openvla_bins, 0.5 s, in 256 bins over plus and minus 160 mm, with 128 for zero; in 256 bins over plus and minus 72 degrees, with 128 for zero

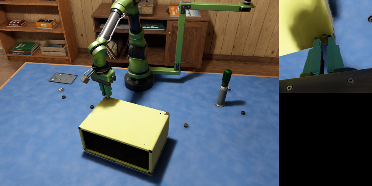R -144 1 1055, 8 76 65, -86 -28 43, 12. Camera 814, -1 -79 -61

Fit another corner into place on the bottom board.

130 116 120 128 128 128 54
